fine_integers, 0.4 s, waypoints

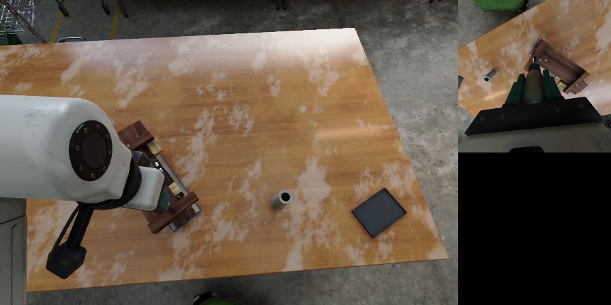R 506 363 335, -1 0 -100, -20 98 0, 35. Base. Head 20 68. Camera 495 215 705, 35 13 -93, 34 -94 0
50585,36267,33482,3193,-31169,58,3463,0,0,0,3493,11884

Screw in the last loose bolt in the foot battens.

50588,36284,33053,3175,-31198,107,112,15,-34,1,3485,11882
